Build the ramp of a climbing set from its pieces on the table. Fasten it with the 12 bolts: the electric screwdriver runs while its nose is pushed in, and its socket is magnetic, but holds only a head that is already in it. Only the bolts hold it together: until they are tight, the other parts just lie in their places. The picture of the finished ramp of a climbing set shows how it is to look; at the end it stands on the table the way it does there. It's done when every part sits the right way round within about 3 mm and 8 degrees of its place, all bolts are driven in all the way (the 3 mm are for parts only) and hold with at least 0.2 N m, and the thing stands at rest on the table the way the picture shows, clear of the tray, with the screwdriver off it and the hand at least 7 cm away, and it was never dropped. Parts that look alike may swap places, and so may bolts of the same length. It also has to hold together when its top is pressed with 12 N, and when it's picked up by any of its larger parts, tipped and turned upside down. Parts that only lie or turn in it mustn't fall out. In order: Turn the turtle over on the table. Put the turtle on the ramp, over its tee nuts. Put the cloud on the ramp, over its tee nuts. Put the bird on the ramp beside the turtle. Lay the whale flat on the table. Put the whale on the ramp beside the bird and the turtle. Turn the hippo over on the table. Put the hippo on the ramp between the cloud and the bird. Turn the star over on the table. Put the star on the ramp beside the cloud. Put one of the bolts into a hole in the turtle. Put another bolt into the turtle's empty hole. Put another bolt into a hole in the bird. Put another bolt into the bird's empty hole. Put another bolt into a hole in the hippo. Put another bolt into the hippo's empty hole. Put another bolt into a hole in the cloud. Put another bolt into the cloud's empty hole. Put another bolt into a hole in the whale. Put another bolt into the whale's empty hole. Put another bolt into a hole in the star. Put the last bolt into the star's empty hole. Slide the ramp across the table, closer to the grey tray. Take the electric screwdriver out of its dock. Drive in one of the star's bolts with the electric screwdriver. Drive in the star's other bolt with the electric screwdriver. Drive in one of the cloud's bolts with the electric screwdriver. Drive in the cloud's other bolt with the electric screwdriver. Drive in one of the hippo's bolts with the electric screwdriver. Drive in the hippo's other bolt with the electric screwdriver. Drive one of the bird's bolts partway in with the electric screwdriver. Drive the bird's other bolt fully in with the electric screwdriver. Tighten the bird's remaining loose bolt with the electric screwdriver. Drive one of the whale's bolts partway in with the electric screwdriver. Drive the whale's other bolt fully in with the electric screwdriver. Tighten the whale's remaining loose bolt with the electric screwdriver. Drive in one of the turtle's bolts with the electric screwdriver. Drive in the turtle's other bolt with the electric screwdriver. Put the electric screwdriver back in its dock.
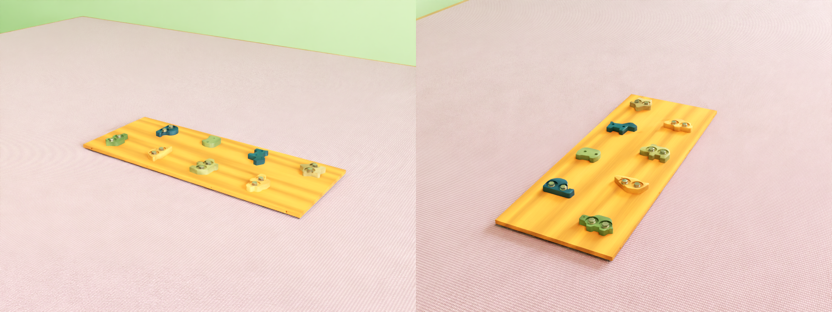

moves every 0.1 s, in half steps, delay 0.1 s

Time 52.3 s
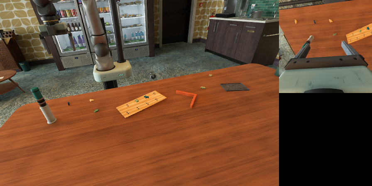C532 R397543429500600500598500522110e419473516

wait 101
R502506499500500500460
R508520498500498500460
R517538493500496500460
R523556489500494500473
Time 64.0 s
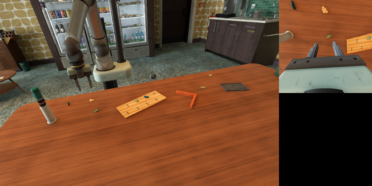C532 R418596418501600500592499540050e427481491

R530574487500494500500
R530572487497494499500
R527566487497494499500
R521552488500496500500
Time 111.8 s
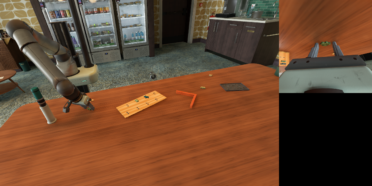C532 R412631423514589543405500532047e351515436

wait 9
R500496500497500502500
R500484500487500505500
R501474502473500509503
R501472506460500514500
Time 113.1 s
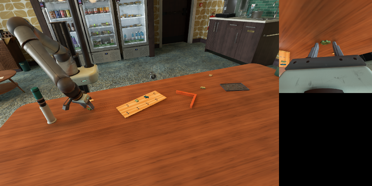C532 R411629423512592537405499532049e352511438

R502476508452498516500
R503484510455498514500
R502490508468498512500
R500496504483498507500
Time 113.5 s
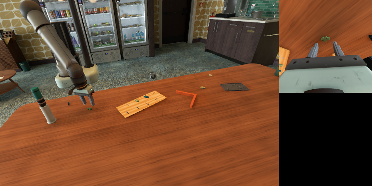C532 R412624425501600505405500531050e364496454

R500500500494500501500
hold
R500500500
hold
hold
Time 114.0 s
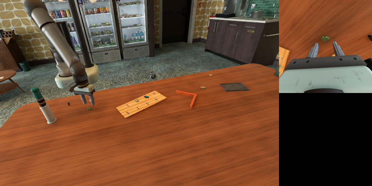C532 R412624425500600500405500531050e368493458

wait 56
R499502498500500500495
R496514489
R493526481501502502500
R496532486
R500530496
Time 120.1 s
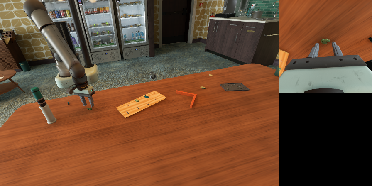C532 R411627423499600501405499532045e368496455

R500520500
R498512501
R500506500
R500506500
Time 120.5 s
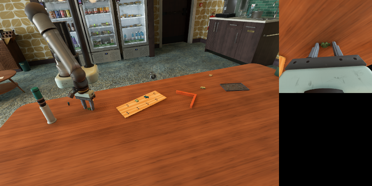C532 R411632423499600501405499532045e370498453

hold
hold
hold
hold
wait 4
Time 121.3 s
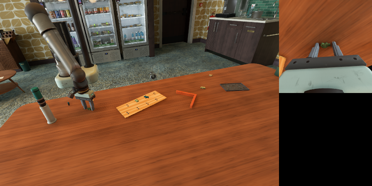C532 R411632423500600501405500532045e370499453

R499502498
R499500498
R499498498500500500497
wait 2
R500500500498500501497
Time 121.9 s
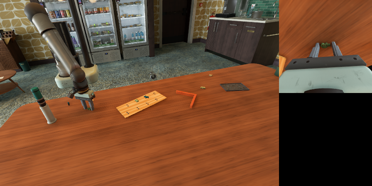C532 R411632422500600501405500532042e370498453

hold
R500498500500500500497
hold
R500500500500500500497
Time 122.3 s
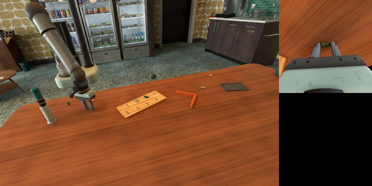C532 R411632422499600500405499532036e370498453

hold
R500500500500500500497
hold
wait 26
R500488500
